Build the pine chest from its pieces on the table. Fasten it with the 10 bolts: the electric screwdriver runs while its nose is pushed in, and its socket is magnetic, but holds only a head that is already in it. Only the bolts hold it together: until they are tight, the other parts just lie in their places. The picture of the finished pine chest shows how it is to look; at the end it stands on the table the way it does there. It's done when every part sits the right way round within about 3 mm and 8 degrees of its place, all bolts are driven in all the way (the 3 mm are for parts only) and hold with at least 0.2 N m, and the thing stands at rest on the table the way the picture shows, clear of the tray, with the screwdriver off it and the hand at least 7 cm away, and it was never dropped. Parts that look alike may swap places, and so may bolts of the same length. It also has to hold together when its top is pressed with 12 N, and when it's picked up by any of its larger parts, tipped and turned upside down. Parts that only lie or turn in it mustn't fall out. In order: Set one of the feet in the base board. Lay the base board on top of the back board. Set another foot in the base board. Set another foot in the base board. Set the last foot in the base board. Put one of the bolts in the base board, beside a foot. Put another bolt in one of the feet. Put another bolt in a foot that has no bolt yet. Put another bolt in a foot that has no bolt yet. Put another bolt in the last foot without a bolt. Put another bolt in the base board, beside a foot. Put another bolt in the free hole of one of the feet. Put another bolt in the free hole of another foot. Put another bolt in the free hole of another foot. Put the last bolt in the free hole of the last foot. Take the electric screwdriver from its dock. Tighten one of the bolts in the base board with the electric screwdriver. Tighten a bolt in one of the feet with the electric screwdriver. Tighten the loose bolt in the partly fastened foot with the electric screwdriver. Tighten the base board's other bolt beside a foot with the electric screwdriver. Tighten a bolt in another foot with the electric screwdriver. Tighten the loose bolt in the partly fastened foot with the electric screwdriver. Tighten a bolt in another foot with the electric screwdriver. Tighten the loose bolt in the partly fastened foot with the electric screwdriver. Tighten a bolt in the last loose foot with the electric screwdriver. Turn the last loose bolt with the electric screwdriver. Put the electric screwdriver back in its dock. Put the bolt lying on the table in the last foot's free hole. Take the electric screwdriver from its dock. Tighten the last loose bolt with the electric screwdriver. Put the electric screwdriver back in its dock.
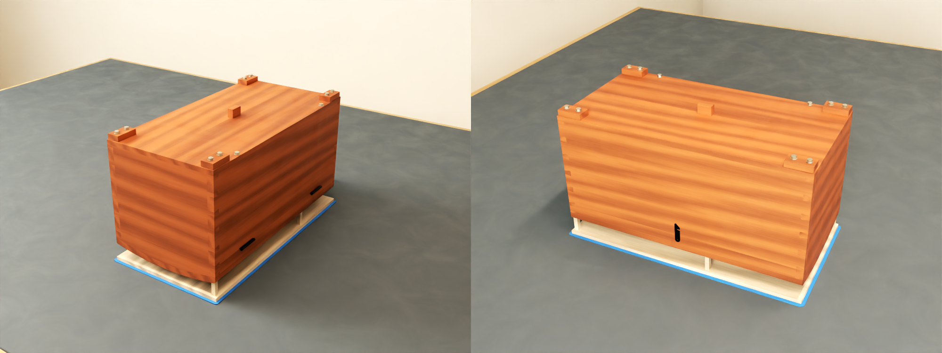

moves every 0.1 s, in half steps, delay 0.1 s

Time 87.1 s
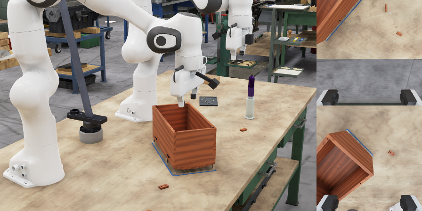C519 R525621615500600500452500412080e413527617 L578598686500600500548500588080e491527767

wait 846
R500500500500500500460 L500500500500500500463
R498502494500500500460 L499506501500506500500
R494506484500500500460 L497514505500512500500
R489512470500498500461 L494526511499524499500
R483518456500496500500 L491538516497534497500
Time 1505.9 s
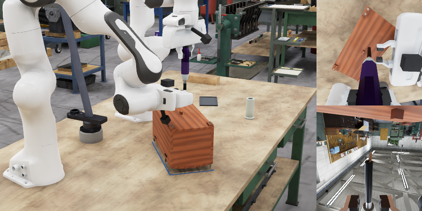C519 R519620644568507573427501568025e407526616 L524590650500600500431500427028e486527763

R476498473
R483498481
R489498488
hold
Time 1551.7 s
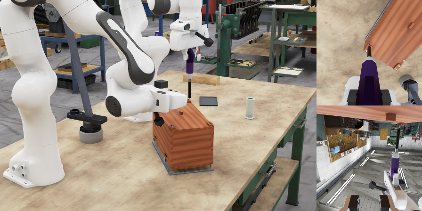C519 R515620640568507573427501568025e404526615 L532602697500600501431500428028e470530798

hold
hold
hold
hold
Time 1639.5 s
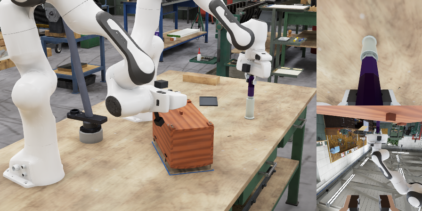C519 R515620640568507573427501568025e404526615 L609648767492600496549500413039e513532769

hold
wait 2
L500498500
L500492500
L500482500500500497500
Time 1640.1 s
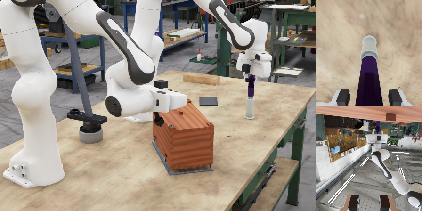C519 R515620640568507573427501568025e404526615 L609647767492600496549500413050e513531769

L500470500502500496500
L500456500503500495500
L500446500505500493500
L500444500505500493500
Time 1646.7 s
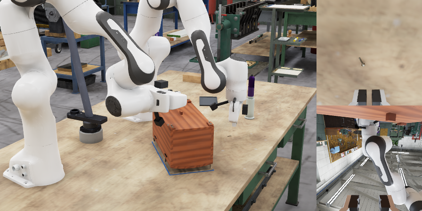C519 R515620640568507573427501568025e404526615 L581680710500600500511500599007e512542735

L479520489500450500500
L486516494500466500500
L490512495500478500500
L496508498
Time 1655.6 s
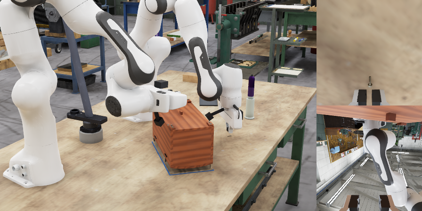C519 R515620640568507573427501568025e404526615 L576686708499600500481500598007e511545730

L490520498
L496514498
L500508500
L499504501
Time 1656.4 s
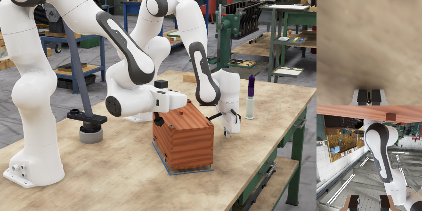C519 R515620640568507573427501568025e403526615 L574690708500600500480500598007e513547728

hold
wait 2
L500502500
hold
hold
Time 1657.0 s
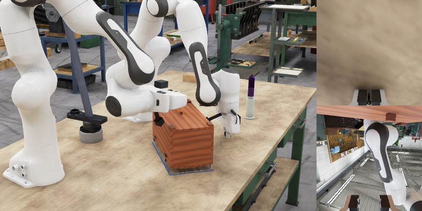C519 R515620640568507573427501568025e404526615 L574691708500600500480500598007e513548728

hold
hold
hold
L500502500
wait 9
L500500500500500500493
hold
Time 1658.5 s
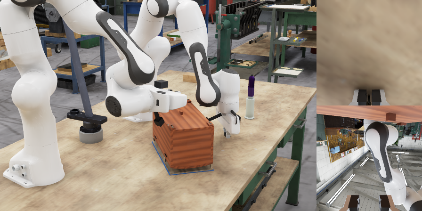C519 R515620640568507573427501568025e404526615 L574691708500600500480500598007e513548728

hold
hold
hold
hold
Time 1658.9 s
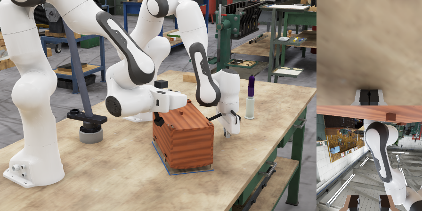C519 R515620640568507573427501568025e404526615 L574691708500600500480500598002e513548728

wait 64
L500496500
R501500501501498501487 L500492500500502500500
R504500504500494503500 L501486499500510500500
R507502507496484504500 L500482500500520500500
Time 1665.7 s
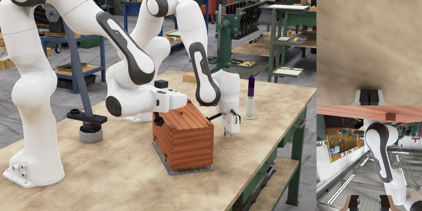C519 R515620640567507574426500568015e404526615 L574690708500600500481500598002e513547729

R515502514490472506500 L500478497500534497500
R521504521484458509500 L500474497500546497500
R529502530480444510500 L500472494499560496500
R533504535474434510500 L502468493498572491500
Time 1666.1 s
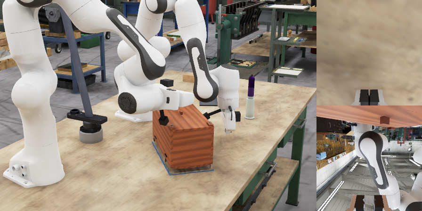C519 R519620644547517587412500548012e414527614 L574685707501600500510500599002e511543734

R537504539468426509500 L502466490495582488500
R537506539464422505500 L503462489492584485500
R538508536465422499500 L504462486490580485500
R536508532469426495500 L502460482485574486500e503480548
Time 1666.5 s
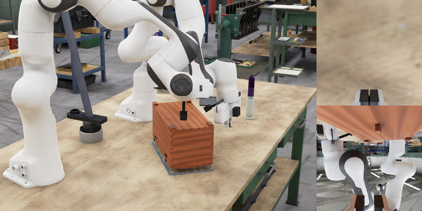C519 R527621652495540592400500495012e433534615 L574677705509599492565500576002e512538743

R532506527472436493500 L502462485481564488500
R530504524478446490500 L502464485479554489500
R527502521481450490500 L501466486481548490500
R527504519482450489500 L501466483478546493500
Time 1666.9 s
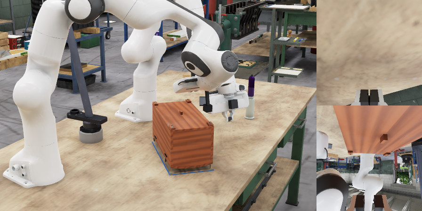C519 R534622657460557571413500451012e448543618 L575669702511596474592500539002e512534753

R528502523484450485500 L501464483473546497500
R529504520485450484500 L498464483472546498500
R530504524486446481500 L500458479465546499500
R539504529484434476500 L500446473450552504500
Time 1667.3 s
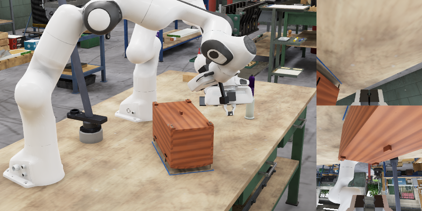C519 R539623661444570545437500422012e458553623 L575662698502589454600500505002e510532759

R549504537486422469500 L500434470439556509500
R552506537488416465500 L499428469430554514500
R552504537494416463500 L497430470429546523500
R552504537499416463500 L498436477433536527500
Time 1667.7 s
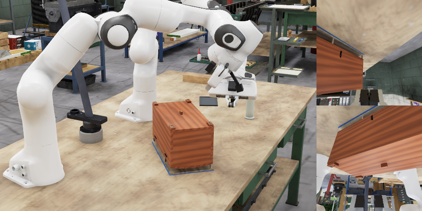C519 R550624668448585506489500401012e465565634 L574648692474561425594500467002e514532764

R553506539505416463500 L498446480442526528500
R553504541509416465500 L496460480453518526500
R553502541515418465500e479478519 L494472481465512521500
R550502541520420469500 L494482484478506514500
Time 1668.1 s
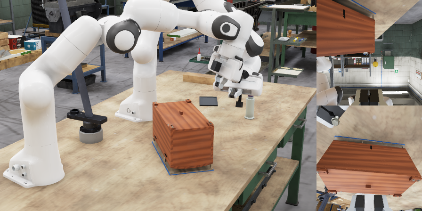C519 R561625675474596486549500413012e464565640 L574638687453525415587500451002e525538766

R547502538523426474500 L495492488487502509500
R541504531522438480500 L495498491
R533506525521450484500
R523506520516464488500
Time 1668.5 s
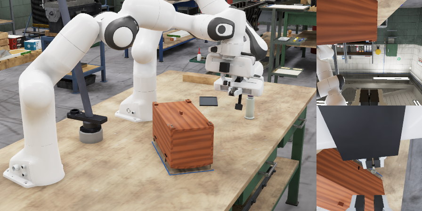C519 R570626683496600493585500448012e463563639 L573636685450515414586500450002e527539766

R516506512510476494500
R507506507507488496500
R503504500504496499500
R500500500
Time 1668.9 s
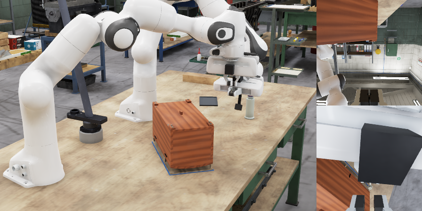C519 R573627685500600499592499462012e463563637 L573636685450515415586500450002e527539766

R500500503
hold
L499500499
hold
L500500500500502500500
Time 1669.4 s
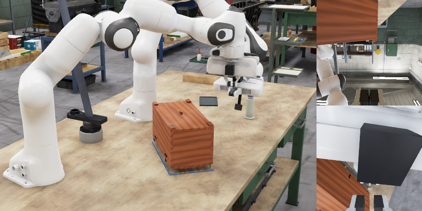C519 R573627685500600500592500462012e463563637 L573636685450515415586500450002e527539766

hold
hold
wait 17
R500502500
R500504500
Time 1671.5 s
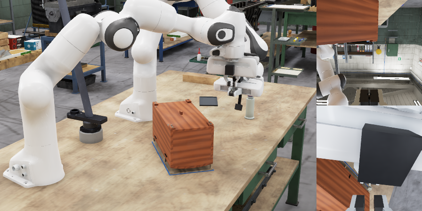C519 R573627685500600500592500462012e463563637 L573636685450515415586500449002e528539766

R500510497
R500516497
R500518497
R499516499
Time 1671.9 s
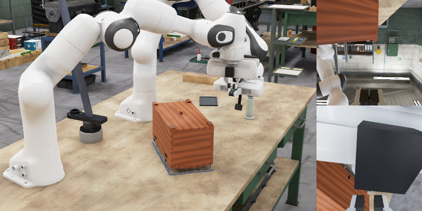C519 R573630685500600500592500462012e463564637 L573636685450515415586500449002e528539766

R499512499
R500506500
R500502500
hold
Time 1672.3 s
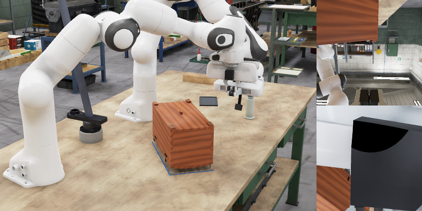C519 R573632684500600500592500462012e463564637 L573636685450515415586500449002e528539766

hold
hold
R501500501500500500488
hold
hold
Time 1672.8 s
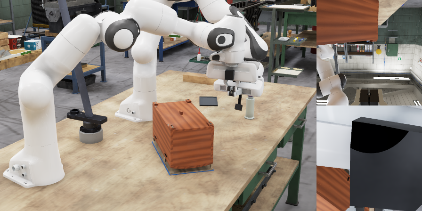C519 R573632685500600500592500462007e464564637 L573636685450515415586500449002e528539766

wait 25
L500500500500500500514
L500500500500500500508
hold
L500500503
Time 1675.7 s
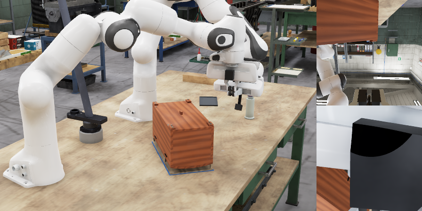C519 R573632685500600500592500462006e464564637 L573636685450515415586500449015e528539766

L504500507
R499498499 L508500515501500499500
L513500523506500498540
R493496498 L519500537516500491540
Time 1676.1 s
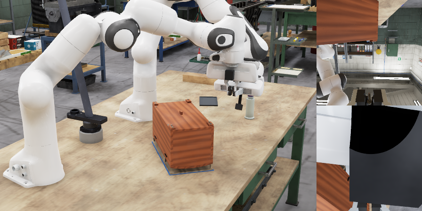C519 R573632684500600500592500462006e463563637 L574636687450516415586500449010e527539767

R484498501500498500500 L527500551526500485540
R471498504500494500500 L531496568537500478528
R457500509500490500500 L534494580547500472500
R438500515500486500500 L539492589557500465500
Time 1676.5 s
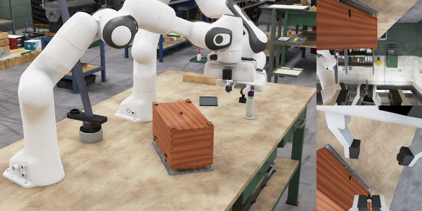C519 R568632685500600500593500464006e460558636 L579636699453539421586500449056e518534768

R425502521500484500500 L543492596565500461500
R412508527500482500500 L546490603566500463500
R405512531500480500500 L548488605564500464500
R408516529501478501500 L548488608560502465500
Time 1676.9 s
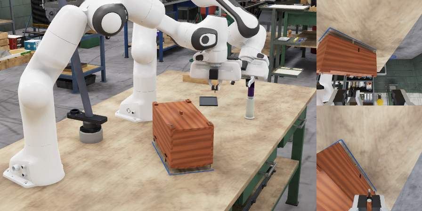C519 R552633690501600499597499476006e449546634 L589634720469579448586501450056e505529769

R418520525500478503500 L546488606554502468500
R435522520500480503500 L546488606547500472500
R448524517501484501500 L548488605540500475500
R467522511500488500500 L545490602534500481500
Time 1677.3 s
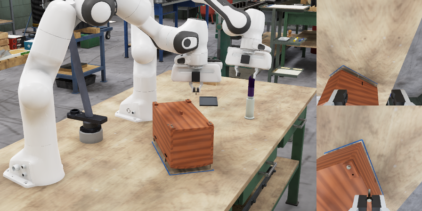C519 R536637695501600500600499492006e442541634 L598632742488597480586500450056e499527771

R478520506500490500500 L541490597526500485500
R490516504 L535494584519500488500
R497512503 L530500570515500492500
R501508501 L521504548509500495500
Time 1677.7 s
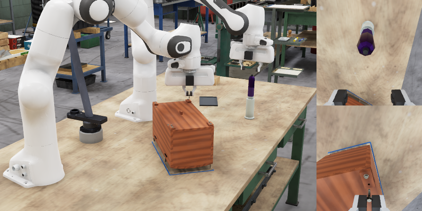C519 R532641696501600500600499497006e442541634 L607630761498600496586500449056e501528773

R500504500 L514506533506500498500
R500502500 L507506517
L504506507501500499500
hold
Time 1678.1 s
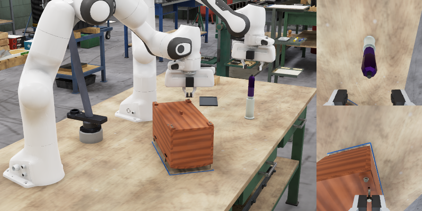C519 R532642696501600500600499497006e442541634 L609631767499600500586501449056e502528774

R500500500500498500500
L500500500
hold
hold
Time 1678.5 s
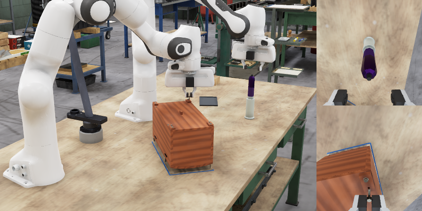C519 R532642696501600500600499498006e442541634 L609631767500600500586500449056e502528774

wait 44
L500500500500500500490
L500506500500494500500
R500502500 L500512500500488500500
L500524500500478500500
R499504501 L500534500500470500500
R499504501 L499544501500470500500
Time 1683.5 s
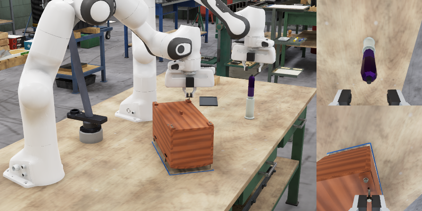C519 R532642696501600500600499498006e443542634 L610635767500600500592500460046e505529774

R500506500 L499544501500478500500
R500506500 L500542500500488500500
R500508500 L500538500500494500500
R500510500 L500532500
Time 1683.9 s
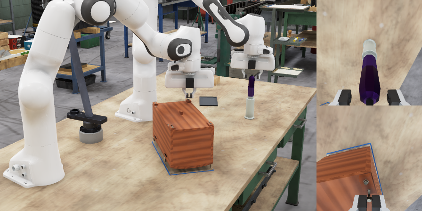C519 R532643697501600500600499498006e443542634 L610644767500600500597500474046e510530774

L500524500
L500516500
L499508501
L500502500
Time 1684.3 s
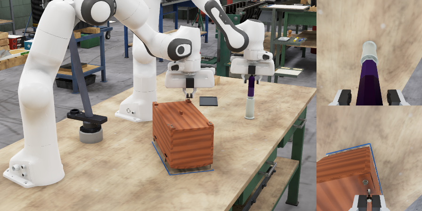C519 R532643697501600500600499498006e443542634 L609648768499600500597500474046e512531774

hold
L500500500500500500460
L500500500500500500460
L500500500500500500460
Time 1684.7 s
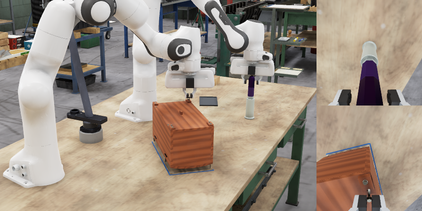C519 R532643697501600500600499498006e443542634 L609648768500600500597500474034e512531774

L500500500500500500467
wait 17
R497508500 L500498500
R497506500 L500494500
R497502500 L500482500
R497496500 L500466500
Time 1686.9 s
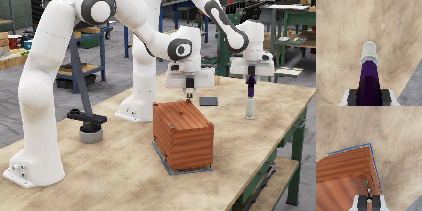C519 R532643697501600500600499498006e443542634 L609648768500600500597500474028e511531774

R499492499 L500448500
R500490500 L500436500
L501424501
L501416501
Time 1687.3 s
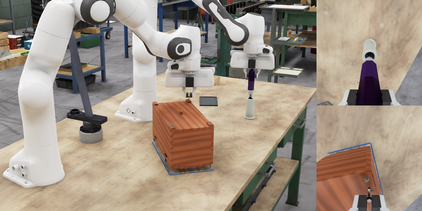C519 R532642697501600500600499498006e442541634 L609637768500600500597500474028e504528774

L503412500
L503414500
L501426499
L501438499
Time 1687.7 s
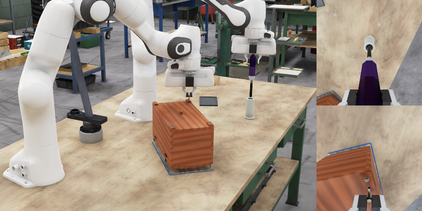C519 R532642697501600500600499498006e442541634 L610619768500600500597500474028e496527774

L500456500
L500470500
L499486499
hold
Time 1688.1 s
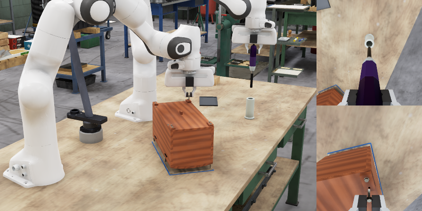C519 R532642697501600500600499498006e442541634 L609611768500600500597500474028e494527774

hold
hold
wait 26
R501502499500500497500
R500504497499500496500
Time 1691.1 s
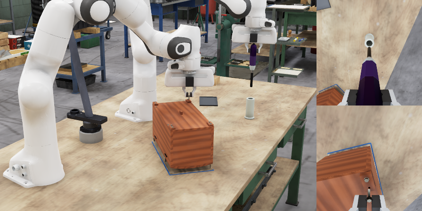C519 R532642697501600500600499498006e442541634 L609611768500600500597500474028e494527774

R499506499499500496500
R500506500500500494500
R500506500
R500506500
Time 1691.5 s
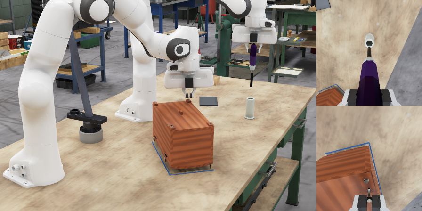C519 R532643696505600500600495498006e442541634 L609611768500600500597500474028e494527774

R500506500
R500506500
R500504500
hold
